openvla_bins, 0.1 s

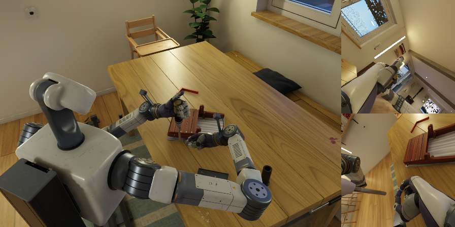R 71 146 1159, -89 45 0, -9 -19 98, 0, tips 19 42 106, 20 54 107, 6 45 63, -10 43 56, -22 42 51. L 38 -1 986, 26 38 -89, -87 50 -4, 0, tips 68 -93 80, 22 -49 87, 5 -44 82, -11 -42 78, -29 -46 75. Base. Camera 1037, -7 -77 -63

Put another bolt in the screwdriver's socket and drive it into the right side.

127 128 129 120 117 134 0 128 128 128 128 128 128 128 128 128 128 128 128 128 128 128 128 128 128 128 128 128 0 128 128 128 128 128 128 128 128 128 128 128 128 128 128 128 128 128 128
